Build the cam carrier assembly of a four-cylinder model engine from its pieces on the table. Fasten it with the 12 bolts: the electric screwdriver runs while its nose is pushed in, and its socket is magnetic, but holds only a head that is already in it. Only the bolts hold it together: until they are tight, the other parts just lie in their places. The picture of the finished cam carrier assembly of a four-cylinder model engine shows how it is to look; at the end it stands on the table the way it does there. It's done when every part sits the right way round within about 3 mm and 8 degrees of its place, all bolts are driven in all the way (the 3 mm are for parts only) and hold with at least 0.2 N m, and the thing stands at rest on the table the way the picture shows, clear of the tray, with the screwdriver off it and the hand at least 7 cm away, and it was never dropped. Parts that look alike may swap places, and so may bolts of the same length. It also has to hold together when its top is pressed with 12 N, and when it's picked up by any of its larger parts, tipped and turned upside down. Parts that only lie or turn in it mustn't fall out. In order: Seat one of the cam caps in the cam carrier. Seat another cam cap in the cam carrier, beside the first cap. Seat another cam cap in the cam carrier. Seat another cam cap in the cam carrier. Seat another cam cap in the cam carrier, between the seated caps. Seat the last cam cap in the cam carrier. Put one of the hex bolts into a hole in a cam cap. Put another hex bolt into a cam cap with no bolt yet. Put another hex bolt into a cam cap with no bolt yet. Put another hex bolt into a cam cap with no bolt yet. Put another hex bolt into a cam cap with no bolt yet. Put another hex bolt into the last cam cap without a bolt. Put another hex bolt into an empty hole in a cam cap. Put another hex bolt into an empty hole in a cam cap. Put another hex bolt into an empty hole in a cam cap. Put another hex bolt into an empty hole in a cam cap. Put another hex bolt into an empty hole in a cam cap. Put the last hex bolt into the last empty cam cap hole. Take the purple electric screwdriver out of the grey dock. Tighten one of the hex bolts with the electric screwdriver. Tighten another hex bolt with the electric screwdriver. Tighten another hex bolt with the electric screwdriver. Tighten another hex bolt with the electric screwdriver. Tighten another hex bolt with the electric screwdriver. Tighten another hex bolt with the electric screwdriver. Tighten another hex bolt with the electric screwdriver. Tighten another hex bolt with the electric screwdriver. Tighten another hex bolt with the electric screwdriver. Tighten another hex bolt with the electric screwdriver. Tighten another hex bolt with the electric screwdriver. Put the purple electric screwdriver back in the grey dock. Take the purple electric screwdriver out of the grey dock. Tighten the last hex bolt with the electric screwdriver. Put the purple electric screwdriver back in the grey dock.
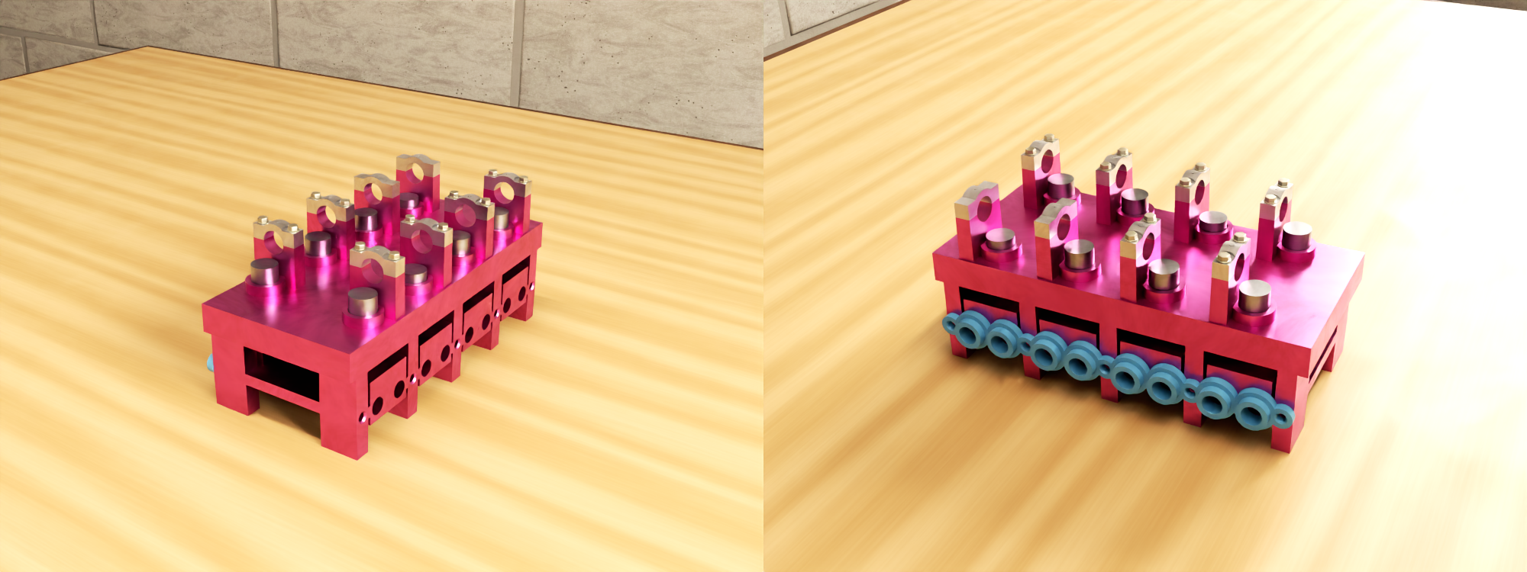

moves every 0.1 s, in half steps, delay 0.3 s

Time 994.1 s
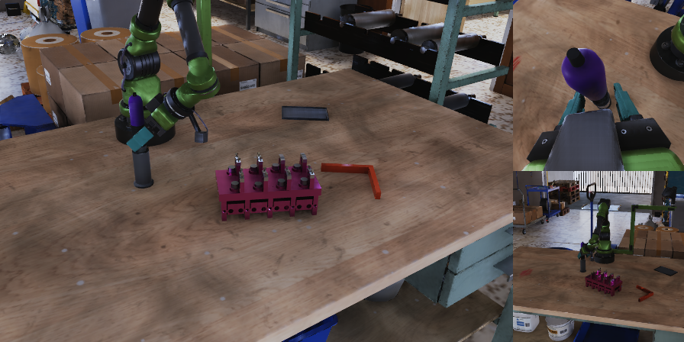C529 R433627512430569517523500597056e448533553

R502500501500500500460
R500500500500500500460
hold
R500500500500500500460
R500500500500500500467
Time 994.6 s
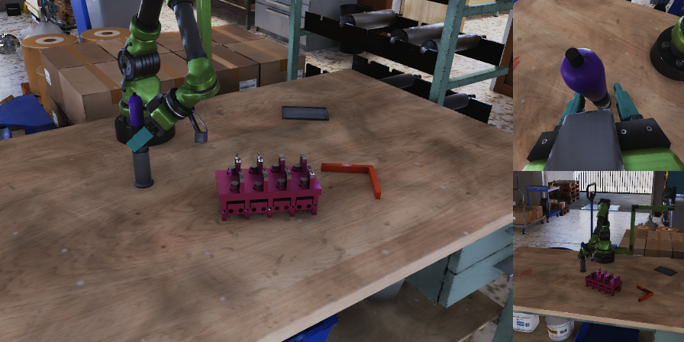C529 R433627512430569517523500597049e448533553

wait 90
R500490500
R500478500
R500458500
R500444500
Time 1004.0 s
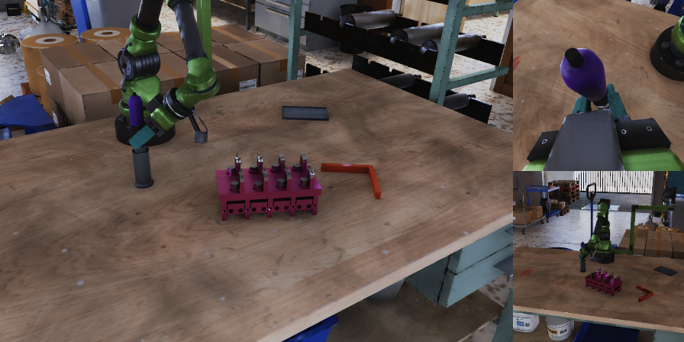C529 R433627512430569517523500597033e448533554

R501430498
R501420498
R500424500
R500438500
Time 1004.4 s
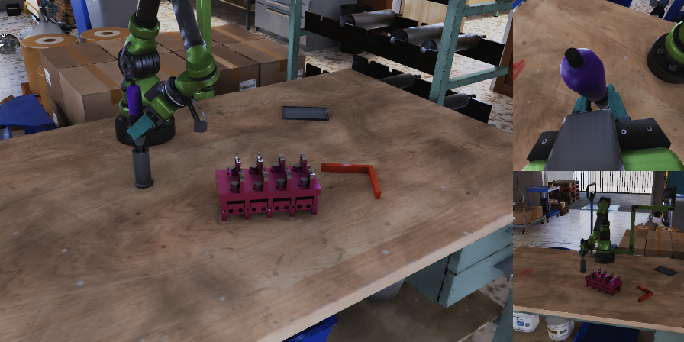C529 R433617512430570517523500597033e444530559

R502454497500498500500
R506466495501494498500
R513474490501486496500
R517480485501478496500
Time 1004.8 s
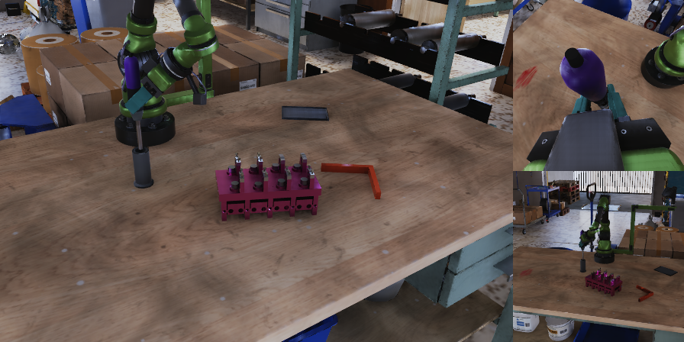C529 R433602512430570516523500597033e439527564

R527480478501468493500
R539480470502460491500
R548482464502452491500
R555484459502448491500
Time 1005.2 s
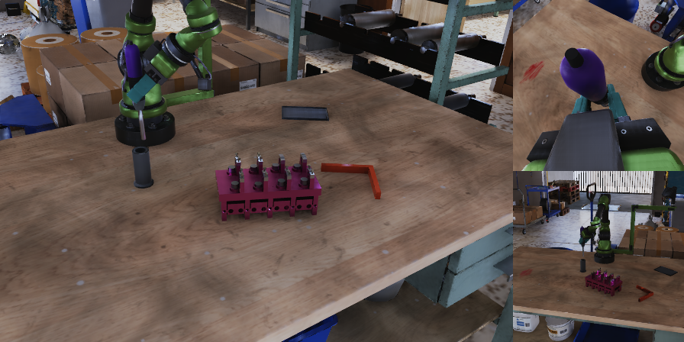C529 R436597510431572508510498599033e437526567

R562486457502448491500
R563488458501448493500
R568490459499448494500
R572492460498448496500
